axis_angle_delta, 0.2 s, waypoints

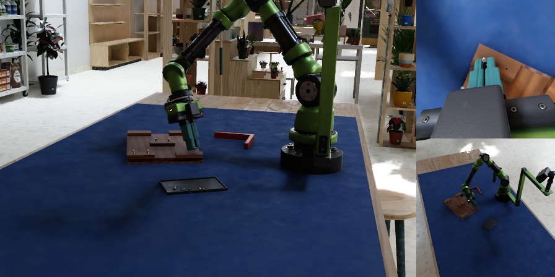R 329 42 44, -32 23 -92, 58 81 0, 6. Camera -34 1545 434, 20 -95 -23, -98 -21 2

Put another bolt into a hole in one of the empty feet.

position: 0.0 0.0 0.0; gripper: 2.0
